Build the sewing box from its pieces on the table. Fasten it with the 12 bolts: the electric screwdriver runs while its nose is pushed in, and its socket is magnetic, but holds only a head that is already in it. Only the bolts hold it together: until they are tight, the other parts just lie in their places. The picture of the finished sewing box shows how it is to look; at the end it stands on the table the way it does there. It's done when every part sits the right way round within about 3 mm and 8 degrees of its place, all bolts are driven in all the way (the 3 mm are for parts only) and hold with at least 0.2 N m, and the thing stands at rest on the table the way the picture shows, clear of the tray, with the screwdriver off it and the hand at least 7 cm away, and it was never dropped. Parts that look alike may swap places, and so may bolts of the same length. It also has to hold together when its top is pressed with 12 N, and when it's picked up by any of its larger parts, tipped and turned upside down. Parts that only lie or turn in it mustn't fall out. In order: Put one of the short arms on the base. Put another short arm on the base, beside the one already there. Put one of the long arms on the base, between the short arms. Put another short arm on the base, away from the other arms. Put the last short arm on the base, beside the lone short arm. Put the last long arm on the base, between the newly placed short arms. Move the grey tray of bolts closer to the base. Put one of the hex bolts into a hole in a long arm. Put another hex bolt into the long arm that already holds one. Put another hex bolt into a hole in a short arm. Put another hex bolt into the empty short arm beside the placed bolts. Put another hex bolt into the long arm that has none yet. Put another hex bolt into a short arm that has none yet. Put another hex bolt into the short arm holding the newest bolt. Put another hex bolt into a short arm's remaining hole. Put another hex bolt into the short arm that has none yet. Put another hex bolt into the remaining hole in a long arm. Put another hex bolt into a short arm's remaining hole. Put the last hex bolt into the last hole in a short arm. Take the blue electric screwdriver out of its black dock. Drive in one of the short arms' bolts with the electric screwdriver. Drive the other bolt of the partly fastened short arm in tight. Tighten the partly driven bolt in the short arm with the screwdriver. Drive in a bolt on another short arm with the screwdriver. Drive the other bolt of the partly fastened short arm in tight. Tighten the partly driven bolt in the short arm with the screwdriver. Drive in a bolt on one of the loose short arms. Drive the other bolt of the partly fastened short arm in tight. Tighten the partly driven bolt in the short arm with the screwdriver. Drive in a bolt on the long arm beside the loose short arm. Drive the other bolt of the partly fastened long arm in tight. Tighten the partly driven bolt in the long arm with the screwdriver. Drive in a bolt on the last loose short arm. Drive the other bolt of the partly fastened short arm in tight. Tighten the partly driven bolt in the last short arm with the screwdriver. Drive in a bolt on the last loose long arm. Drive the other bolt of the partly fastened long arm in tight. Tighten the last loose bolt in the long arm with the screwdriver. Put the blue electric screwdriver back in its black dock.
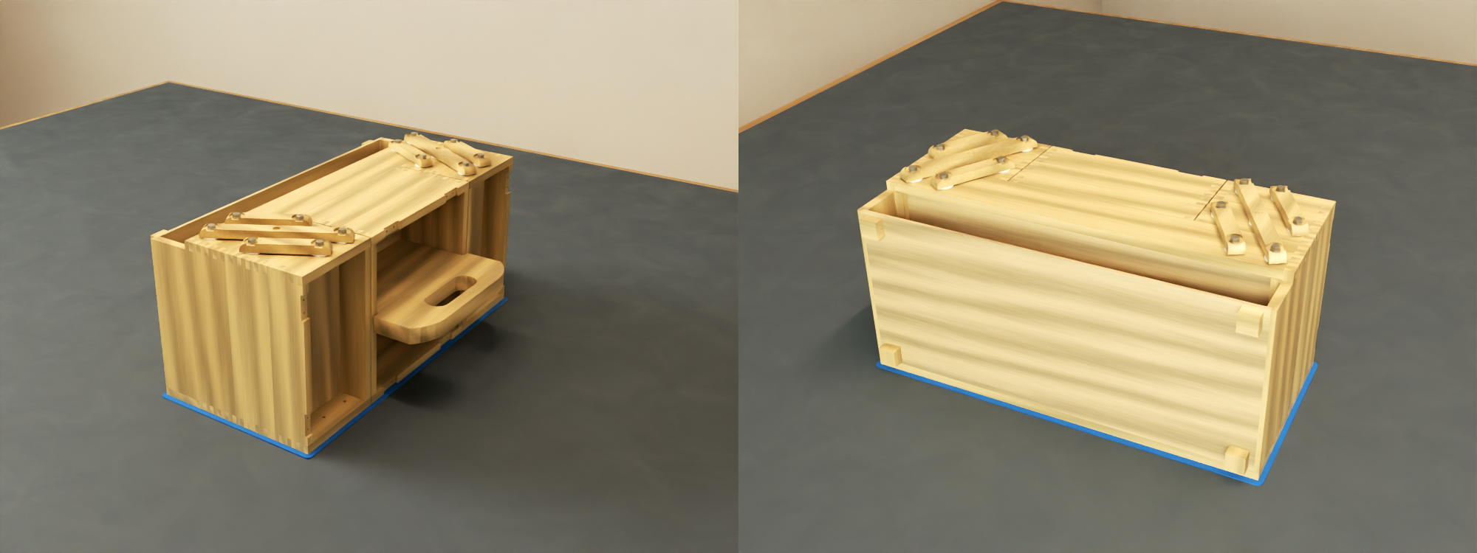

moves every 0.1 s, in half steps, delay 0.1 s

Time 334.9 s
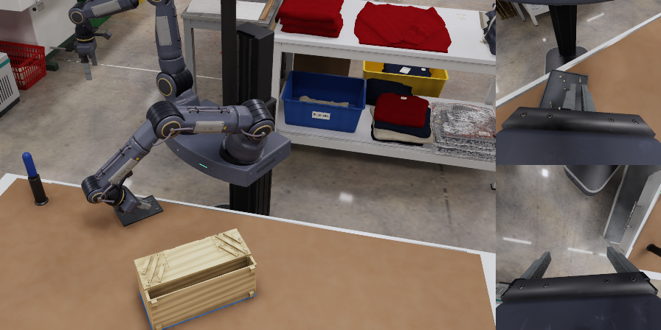C539 R350722673500600500507500400110e424639669 L416790554555570546564501423010e440698550

hold
hold
hold
hold
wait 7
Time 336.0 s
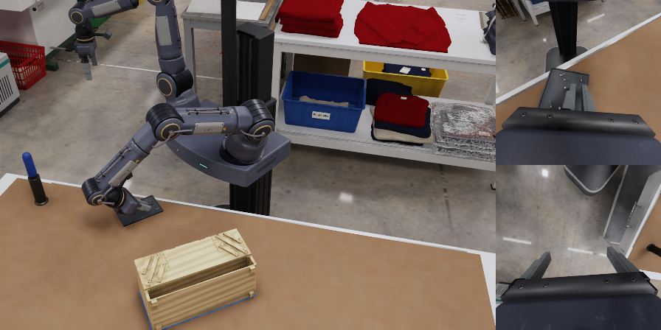C539 R350722673500600500507500400110e424639669 L416790554554570546564501423010e440698550

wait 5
L504498501
L508498503
L513500506
L522500512e501484508
L526502513
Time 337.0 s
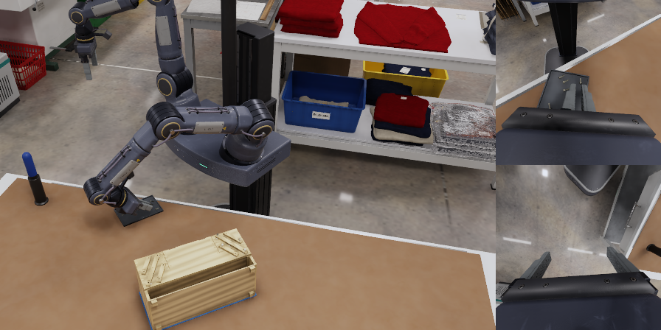C539 R350722673500600500507500400110e424639669 L418790555554570546564501423010e440696550

L528504515
L524506513498498500500
L517506507
L509508504500500500500
